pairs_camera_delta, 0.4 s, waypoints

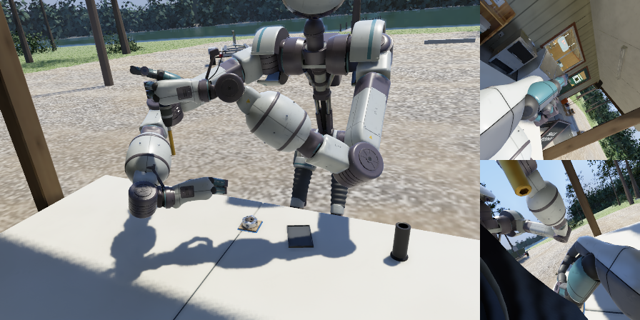R -66 86 1084, 54 5 84, 83 -15 -53, 0, tips 25 50 133, 28 66 135, 9 54 87. L -276 -214 970, -80 -19 57, 59 -42 69, 0, tips 84 -118 98, 32 -44 78, 7 -43 73. Base. Camera 675, -8 -92 -39

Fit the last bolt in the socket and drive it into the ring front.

R: position x=-16 y=+3 z=-7 rotation rx=+12.0 ry=+12.9 rz=+0.2 thumb thumb_x=+0 thumb_y=+2 thumb_z=-1 index index_x=+0 index_y=-1 index_z=-1 middle middle_x=+0 middle_y=+0 middle_z=-1 | L: position x=-7 y=-3 z=+2 rotation rx=-0.2 ry=-0.6 rz=-0.7 thumb thumb_x=-1 thumb_y=+0 thumb_z=+0 index index_x=+0 index_y=-5 index_z=-4 middle middle_x=+0 middle_y=-5 middle_z=-4 | base forward=+0 left=+0 turn_left=+0.0
